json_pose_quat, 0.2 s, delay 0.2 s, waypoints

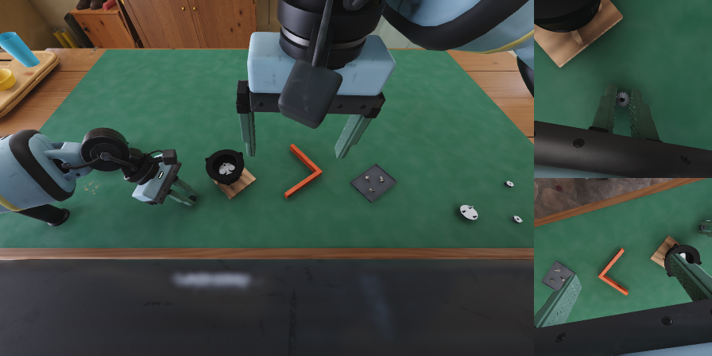R 364 -39 287, -1 2 -100, 2 100 2, 110. L 415 205 19, -8 -49 -87, -99 17 0, 17. Head 0 59. Camera 199 0 483, 51 0 -86, 0 -100 0
{"right": {"position": [0.364, -0.039, 0.287], "rotation": [0.004, -0.009, -1.000, -0.008], "gripper": 0.110}, "left": {"position": [0.415, 0.205, 0.019], "rotation": [0.196, 0.621, -0.740, 0.167], "gripper": 0.017}, "head": [0.000, 1.034]}

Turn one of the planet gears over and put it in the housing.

{"right": {"position": [0.374, -0.062, 0.271], "rotation": [-0.002, -0.143, -0.984, -0.107]}, "left": {"position": [0.416, 0.197, 0.065], "rotation": [0.215, 0.652, -0.706, 0.174], "gripper": 0.013}}
